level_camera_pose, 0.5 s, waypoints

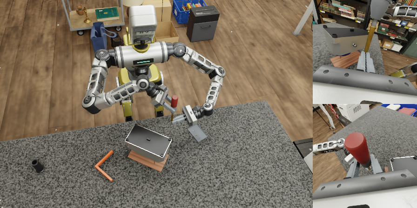R 113 988 738, 75 62 -25, -32 0 -95, 32. L 126 1126 741, -94 16 -30, -31 0 95, 2. Base. Camera 1316, 2 79 61, 100 -3 0
R528747434575562475468500405032 L531782435406516470469500595002 B500500500

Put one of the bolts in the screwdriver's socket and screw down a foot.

R528747435571562467457501410000 L532781435410516459458500591000
